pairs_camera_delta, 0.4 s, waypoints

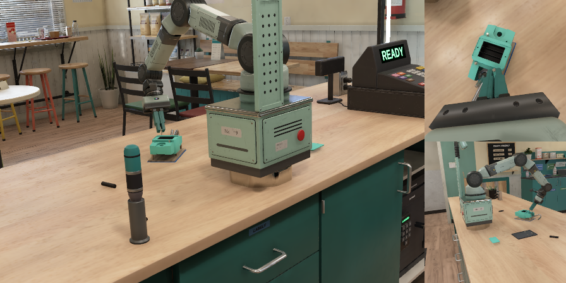R -188 -48 2019, 21 93 -30, -95 12 -29, 6. Camera 552, -5 -97 -26

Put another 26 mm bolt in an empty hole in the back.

position x=+1 y=+1 z=+1 rotation rx=+0.1 ry=+0.0 rz=+0.0 grip=-6
